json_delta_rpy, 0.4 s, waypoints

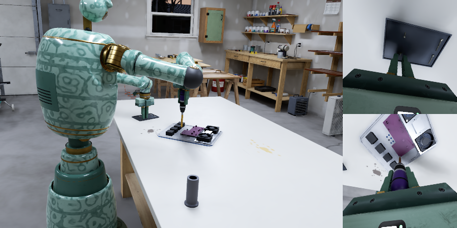R 430 -306 194, 0 0 -100, -7 -100 -1, 32. L 489 41 21, 0 -1 -100, 98 -19 0, 12. Base. Camera -716 -1223 557, 72 63 -28, 66 -75 4

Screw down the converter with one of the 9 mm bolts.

{"right": {"position": {"x": -0.1, "y": 0.0, "z": 0.9}, "grip": 0.00}, "left": {"position": {"x": -0.2, "y": 0.5, "z": -6.8}, "rotation": {"roll": 0.0, "pitch": -0.1, "yaw": 0.0}}, "base": {"forward": 0.1, "left": 0.2, "turn_left": 0.0}}
